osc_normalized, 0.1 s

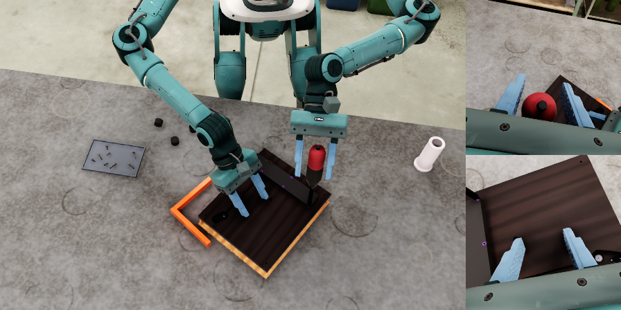R 652 -137 826, 49 39 -78, 63 -78 0, 56. L 684 -26 1005, 80 -17 -57, -26 -96 -8, 50. Base. Camera 1154 -239 1830, -54 6 -84, 10 100 0

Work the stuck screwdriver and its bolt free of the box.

[0.000, 0.000, 0.000, 0.000, 0.000, 0.000, -0.02, 0.000, 0.000, 0.000, 0.000, 0.000, 0.000, 0.09, 0.000, 0.000, 0.000]
